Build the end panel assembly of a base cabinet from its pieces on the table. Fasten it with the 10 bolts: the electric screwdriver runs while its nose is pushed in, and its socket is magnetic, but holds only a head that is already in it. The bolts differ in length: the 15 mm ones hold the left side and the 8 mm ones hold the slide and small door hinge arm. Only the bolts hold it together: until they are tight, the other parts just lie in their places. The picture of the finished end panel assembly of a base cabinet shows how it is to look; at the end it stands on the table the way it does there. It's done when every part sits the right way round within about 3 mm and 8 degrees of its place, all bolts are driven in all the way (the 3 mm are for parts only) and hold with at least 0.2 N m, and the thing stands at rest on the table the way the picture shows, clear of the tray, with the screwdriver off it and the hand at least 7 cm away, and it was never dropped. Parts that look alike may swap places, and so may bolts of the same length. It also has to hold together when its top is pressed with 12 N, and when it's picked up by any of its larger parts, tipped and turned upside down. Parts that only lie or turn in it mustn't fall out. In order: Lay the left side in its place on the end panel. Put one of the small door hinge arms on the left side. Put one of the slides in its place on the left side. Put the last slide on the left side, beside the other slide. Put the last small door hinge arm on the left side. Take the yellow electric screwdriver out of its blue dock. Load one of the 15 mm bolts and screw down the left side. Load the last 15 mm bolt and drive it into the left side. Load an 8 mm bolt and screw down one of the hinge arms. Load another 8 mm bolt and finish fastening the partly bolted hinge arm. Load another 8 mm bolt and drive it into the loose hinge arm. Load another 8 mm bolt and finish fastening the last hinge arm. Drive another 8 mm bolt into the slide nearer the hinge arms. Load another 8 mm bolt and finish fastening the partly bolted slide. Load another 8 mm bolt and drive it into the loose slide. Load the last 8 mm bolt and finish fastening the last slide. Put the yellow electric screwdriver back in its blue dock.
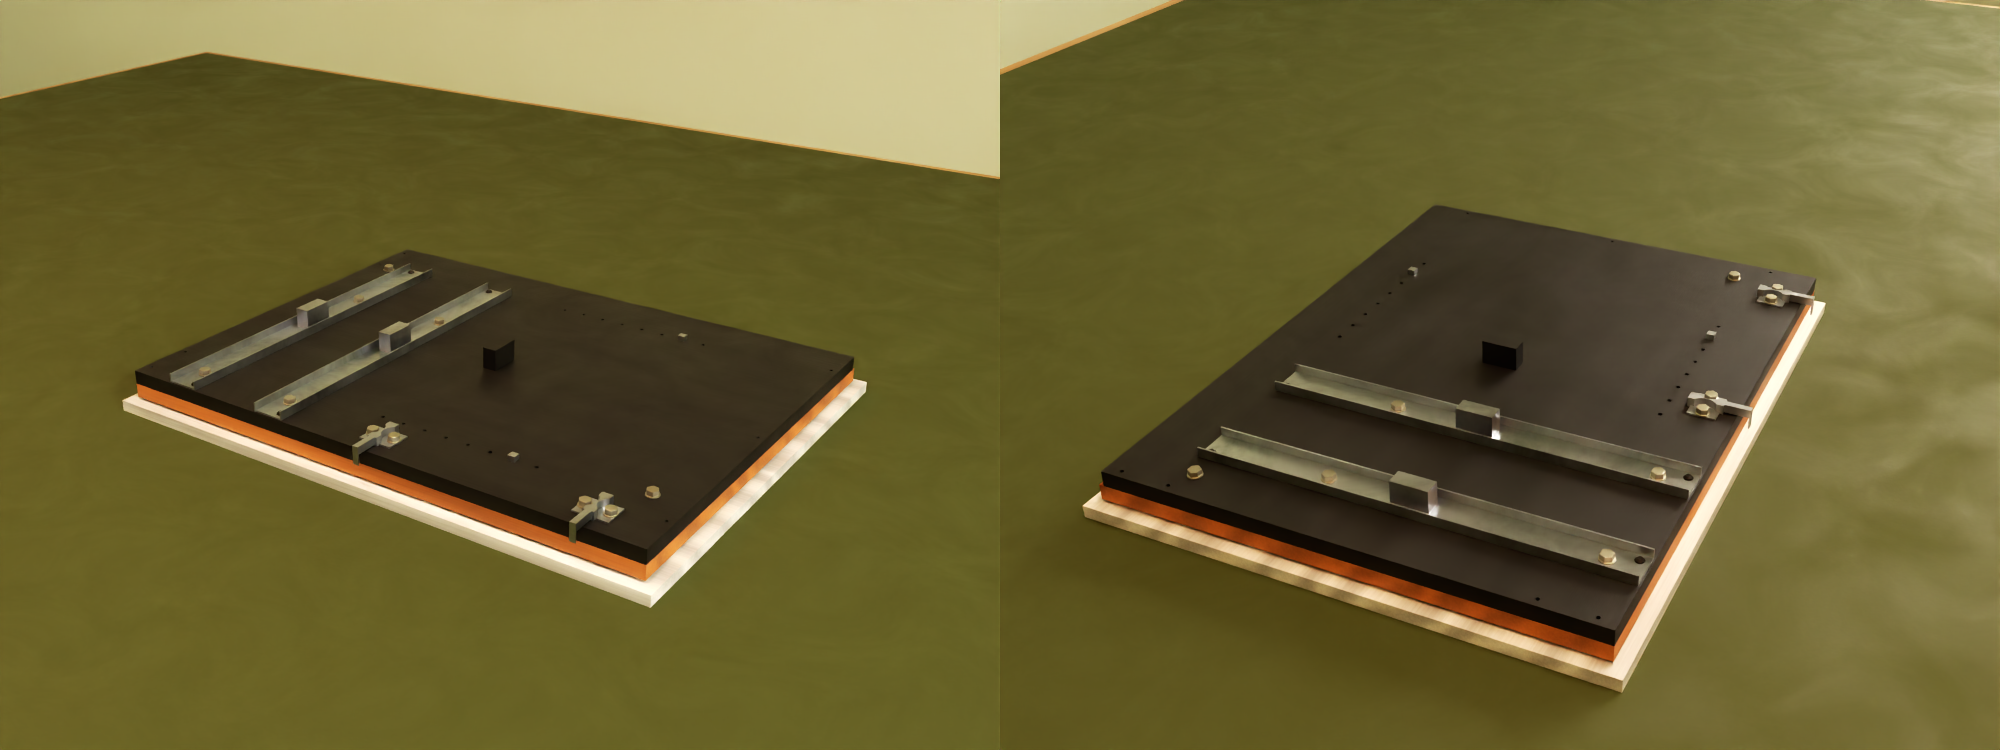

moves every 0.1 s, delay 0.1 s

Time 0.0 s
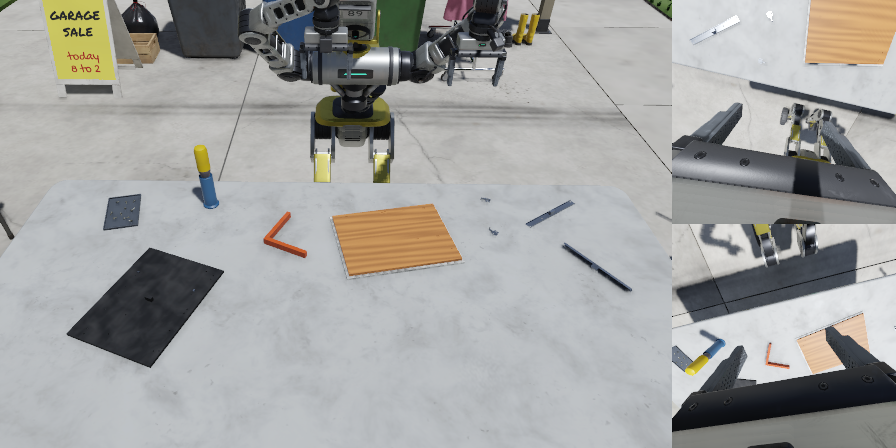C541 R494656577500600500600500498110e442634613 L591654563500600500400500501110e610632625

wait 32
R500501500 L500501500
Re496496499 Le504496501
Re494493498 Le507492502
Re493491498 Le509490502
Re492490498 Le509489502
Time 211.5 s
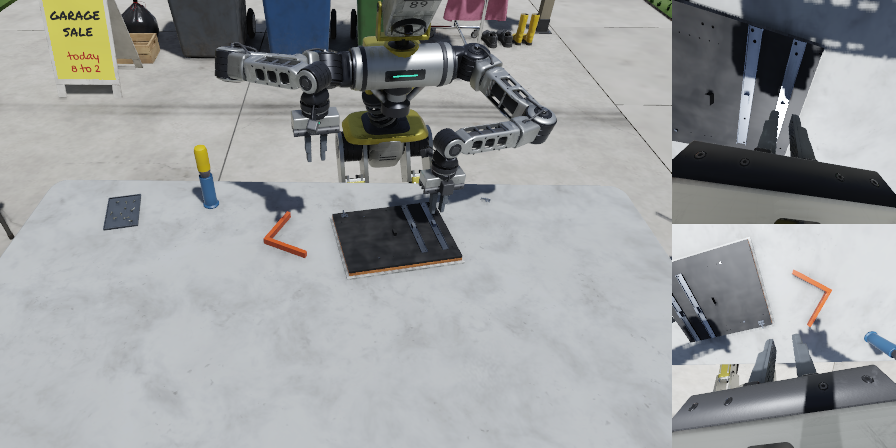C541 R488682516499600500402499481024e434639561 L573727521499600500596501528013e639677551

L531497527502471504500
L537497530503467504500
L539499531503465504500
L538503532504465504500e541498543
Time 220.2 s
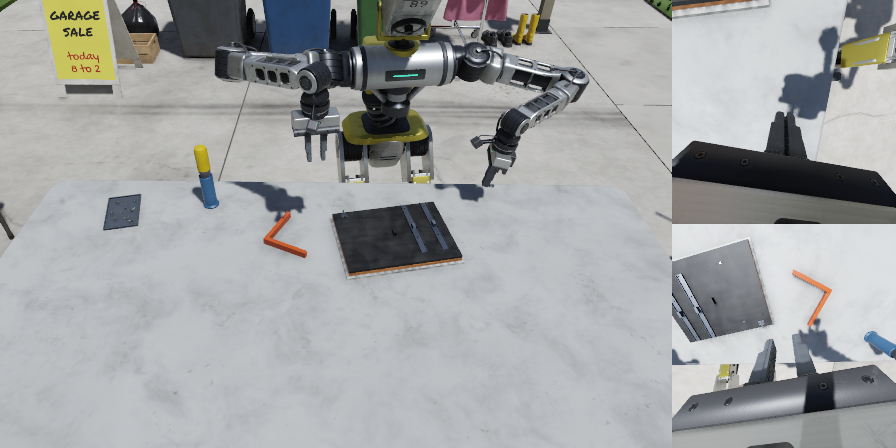C541 R488682516499600500402499481024e434639561 L613730554483598503515500599003e676672601

hold
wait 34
L498500499500501500500
L494498499499503500500
L485495497498507499500
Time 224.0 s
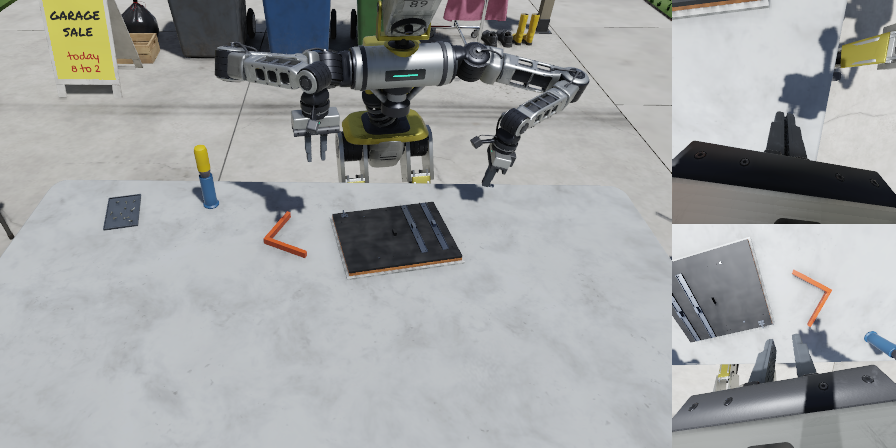C541 R488682516499600500402499481024e434639561 L613730554483598503517500599003e676673600

L471491495497513498500e489507466
L459489492497519497500
L452490490496523497500
L448493490496524498500
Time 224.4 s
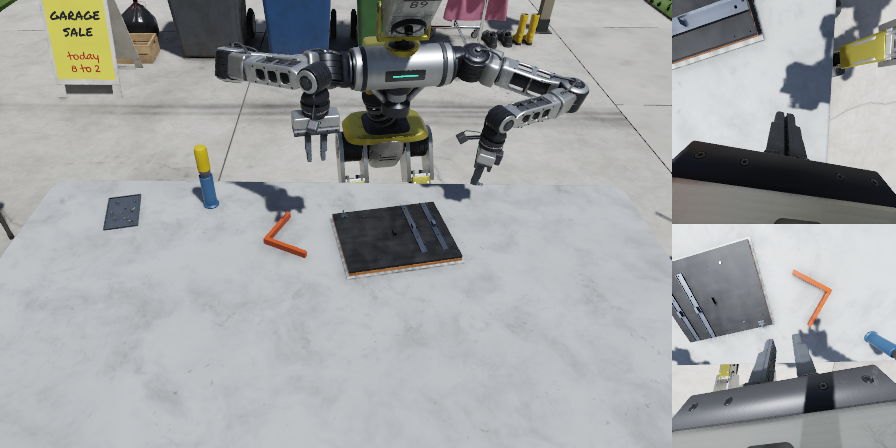C541 R488682516499600500402499481024e434640561 L599726551487599502539503592003e668677580

L449495490497524498500
L449497491497524497500
L447499491497524497500e449500455
L445501491497525497500
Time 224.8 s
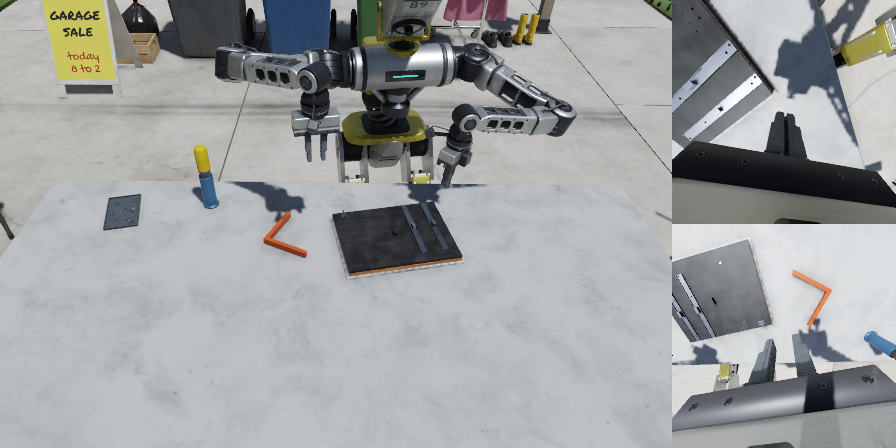C541 R488682516499600500402499481024e434639561 L576725547492600502570505571003e647680557

L444502490497525497500
L445505488497525497500
L449507487498524498500
L454511489499521498500
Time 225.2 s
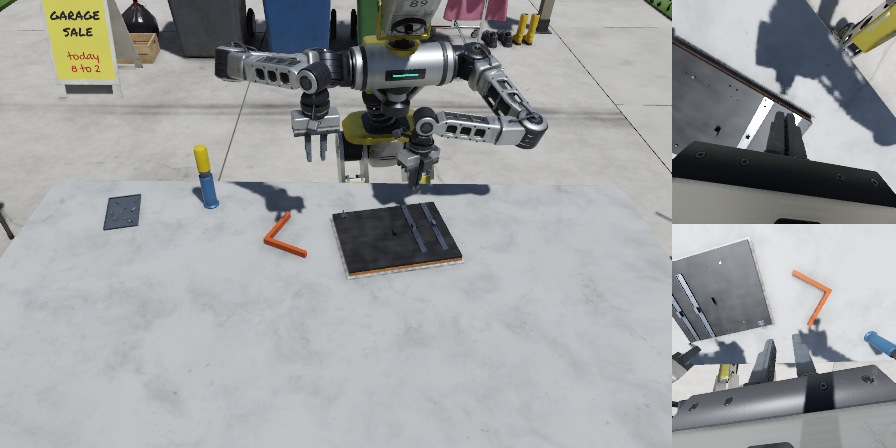C541 R488682516499600500402499481024e434639561 L555726542497600500590502544003e628679547

L458515491499516499500
L467517494499510500500
L482518497499505500500
L495516498
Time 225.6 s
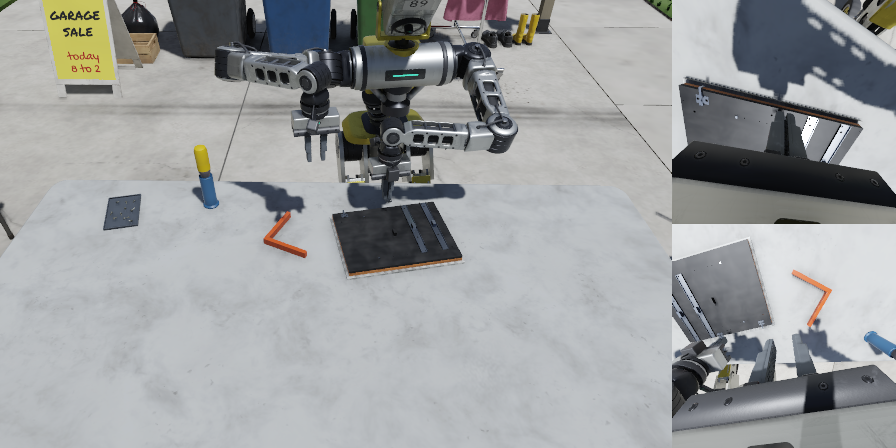C541 R488682516499600500402499481024e434639561 L537731538500600499598500520003e609680543

L500510500
L501505500
L500502500
hold
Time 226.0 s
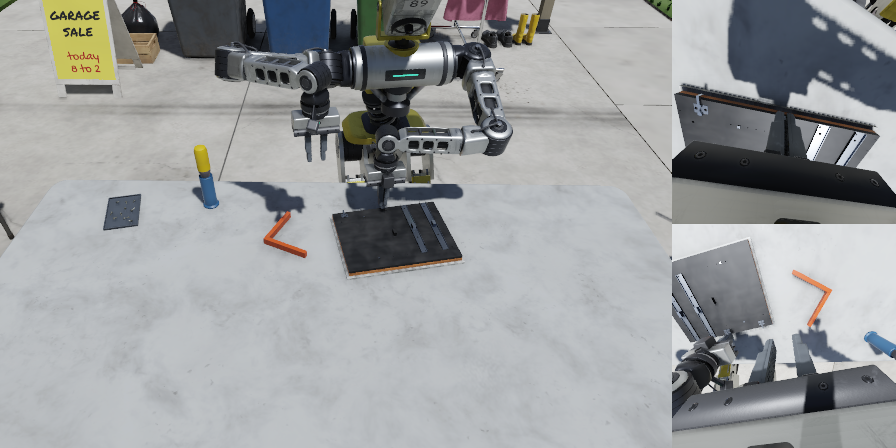C541 R488682516499600500402499481024e434639561 L536736538500600499598500519003e607682544

hold
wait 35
L501501499
L501502499
L501504500
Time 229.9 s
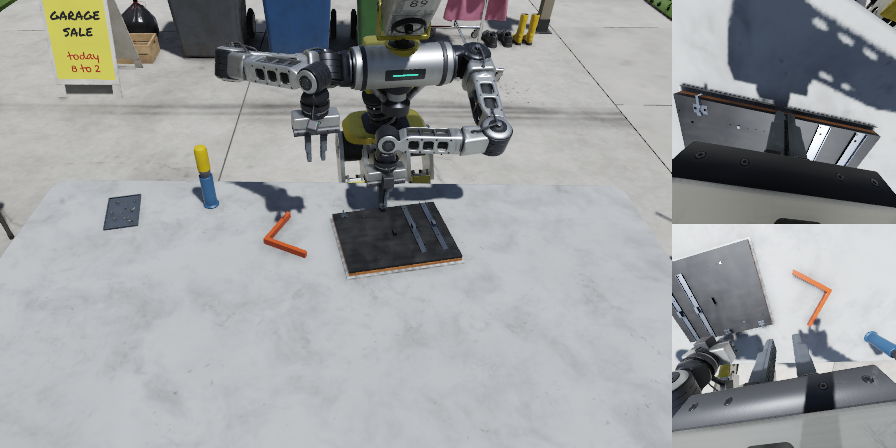C541 R488682516499600500402499481024e434639561 L536737538500600499598500519003e607682544

L501506500
L501506500
L500505500
hold
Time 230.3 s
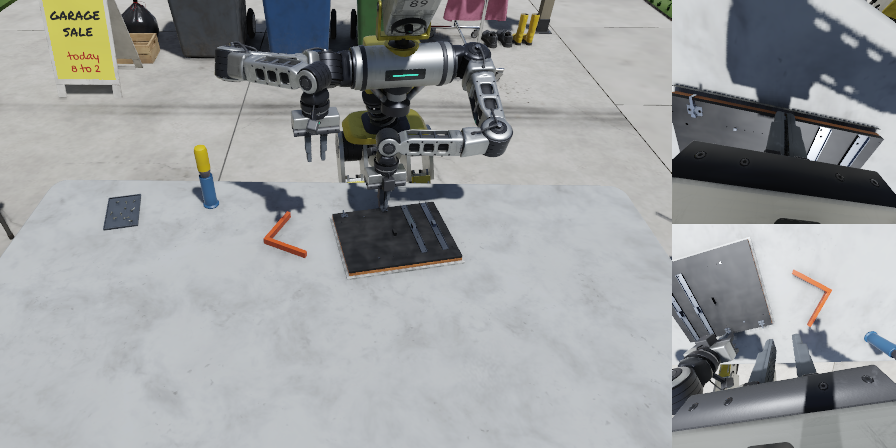C541 R488682516499600500402499481024e434639561 L536739538500600499598500519003e608683544

L500501500
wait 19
L500500500
L500499500
hold
L499500501
L499501501
L500502501
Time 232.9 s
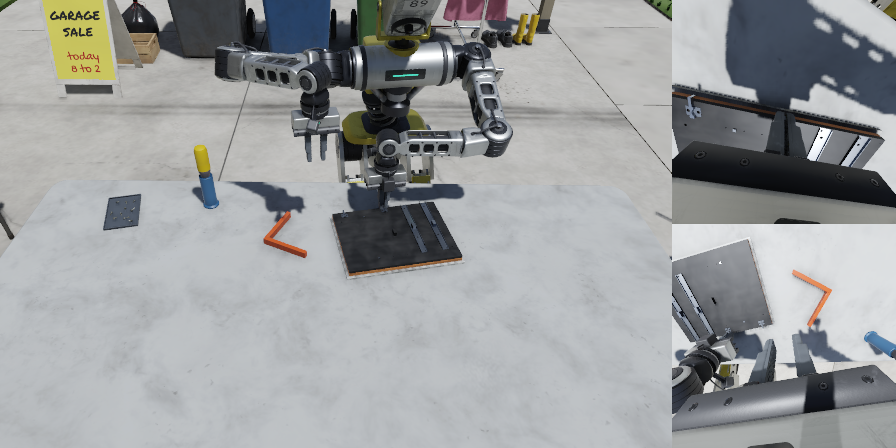C541 R488682516499600500402499481024e434639561 L536739538500600499598500519003e608683544

hold
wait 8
L500502501501500500514
L500502501501500500511
hold
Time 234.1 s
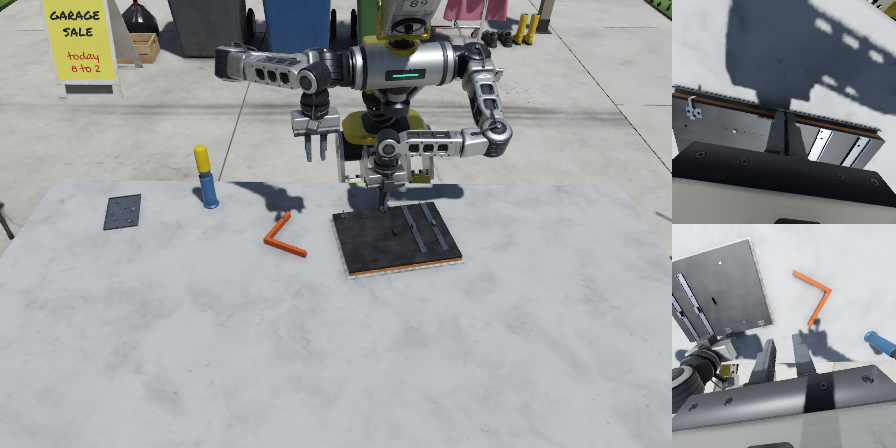C541 R488682516499600500402499481024e434639561 L536739538500600499598501519016e607683544

hold
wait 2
L500501500
L500498500
L501492499
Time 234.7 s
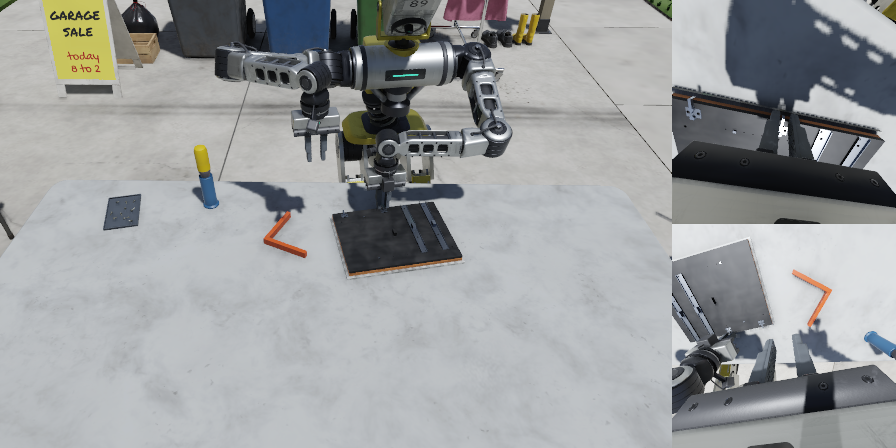C541 R488682516499600500402499481024e434639561 L536739538500600499598500519014e608683544

L501481499
L501476500
L500479501
L499486501
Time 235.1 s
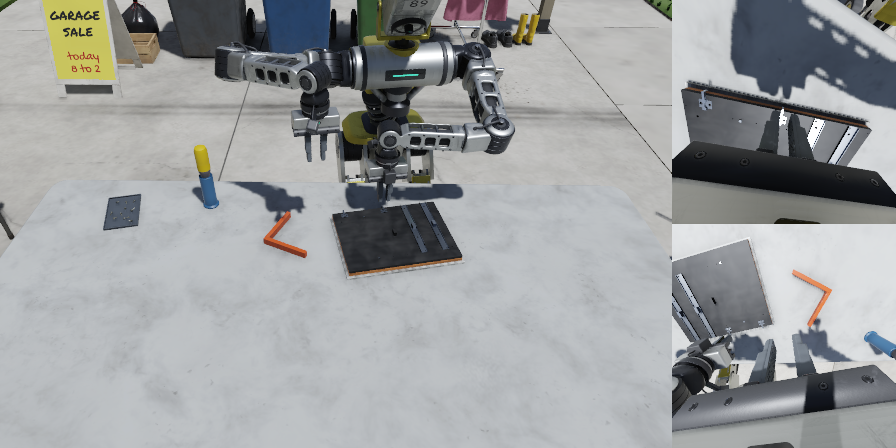C541 R488682516499600500402499481024e434639561 L536730538500600499598500519014e608679543

hold
L500499500
hold
hold
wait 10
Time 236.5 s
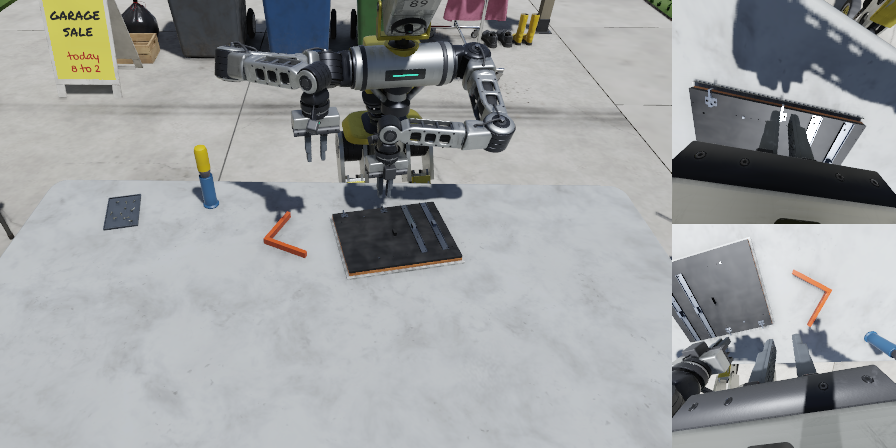C541 R488682516499600500402499481024e434639561 L536729538500600499598500519014e608678543

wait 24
L500499500
L500496500
L500490500
L499480499
L499470499
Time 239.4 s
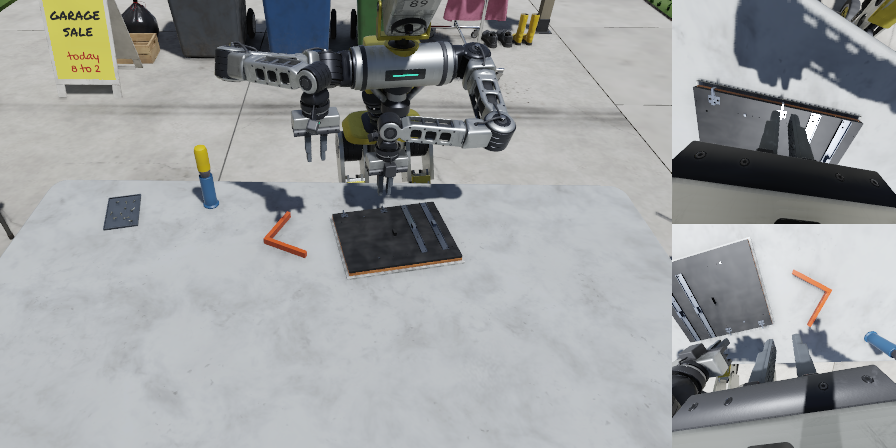C541 R488682516499600500402499481024e434639561 L536726538500600499598500519014e608677543

L499462500e497475496
L499458501e498465496
Re500502501 L500459501e499460497
L501460500e500461499
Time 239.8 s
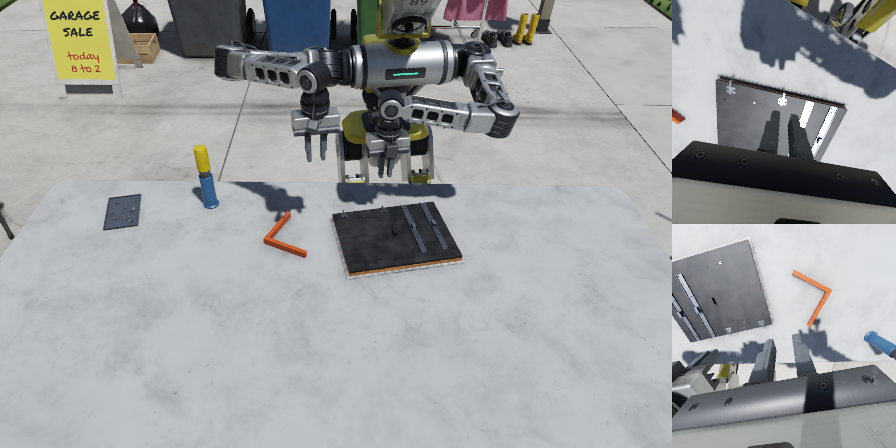C541 R488682516499600500402499481024e434638561 L536709538500600499598500519014e607666541

Re500502500 L501457499e501458503
L501457499
L499463501e498468506
L498470501e498468507
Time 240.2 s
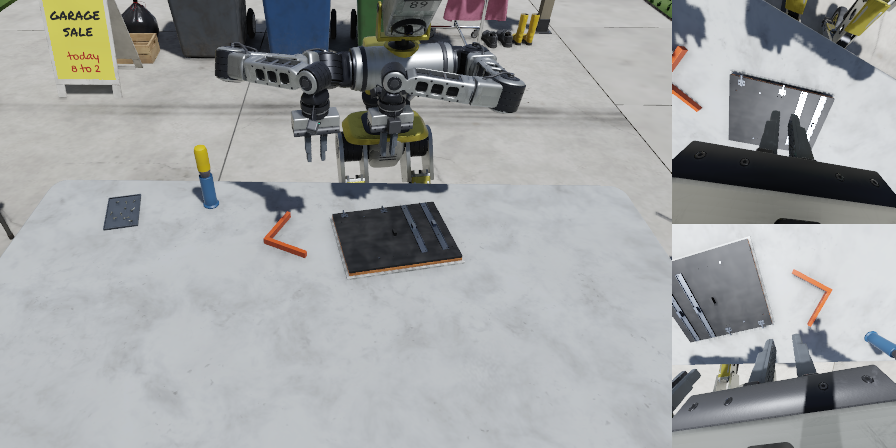C541 R488682516499600500402499481024e434639561 L536688538500600499598500519014e607646542

L499483501
L500493500
hold
hold
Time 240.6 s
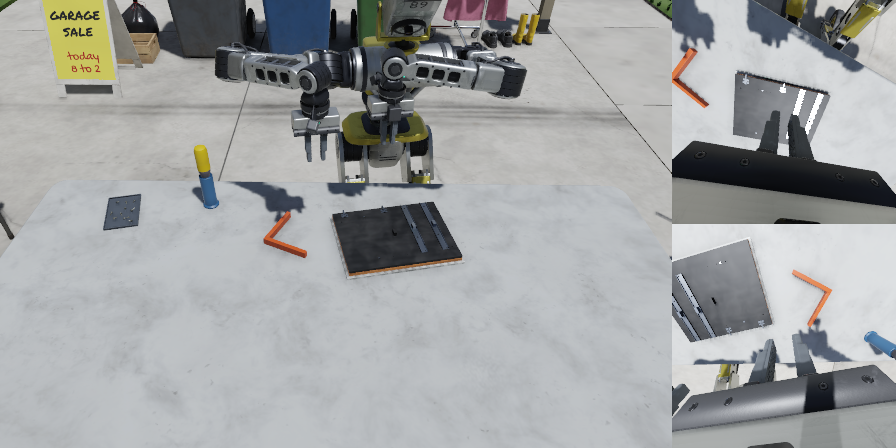C541 R488682516499600500402499481024e434639561 L536684538500600499598500519014e606641543

L500500500
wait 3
L501500500 B499500502
R502500499 L502500499 B497500508
R507500497500499500500 L505500499500498500500 B495500517
R511500494500497500500 L509500499500497500500 B493500525
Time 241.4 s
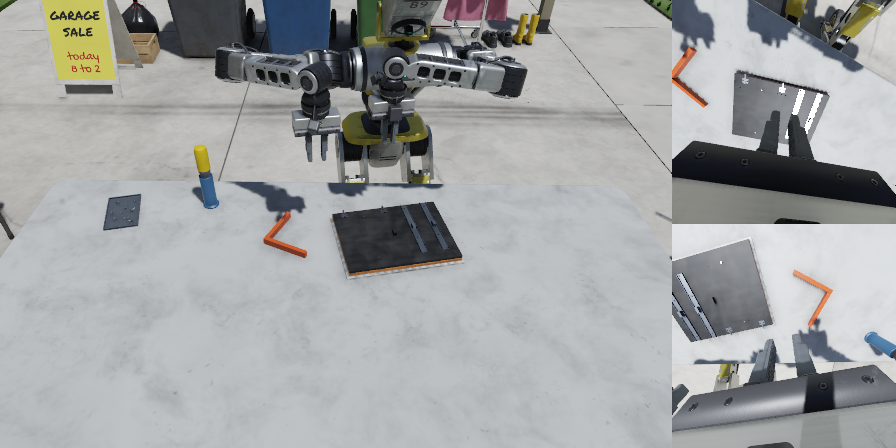C541 R490682516499600500402499480024e435639561 L537684539500600499598500520014e607641545

R513500493500496500500 L510500499500497500500 B490500532
R513500494500497500500 L510500500500497500500 B488499539
R512499496500497500500 L509500501500497500500 B486499545
R512499496500497500500 L509500500500497500500 B485499552
